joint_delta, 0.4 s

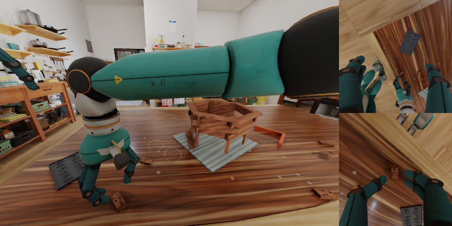R joints 81 12 -74 77 -106 86 129, 402 99 73, -2 1 -100, -66 75 2, 37, tips 0 -28 146, 12 27 147, -12 27 147. L joints 102 83 -87 100 -73 87 12, 451 336 292, 0 -1 -100, 90 -43 0, 126, tips 0 75 145, 12 -74 147, -12 -74 147. Torso joints 484. Base. Head -5 20. Camera 201 -9 321, 93 -9 -34, -9 -100 0

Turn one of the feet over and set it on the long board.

R494486483487481487495501t500500500i500500500m500500500 L500501500500500500500500 B500500500
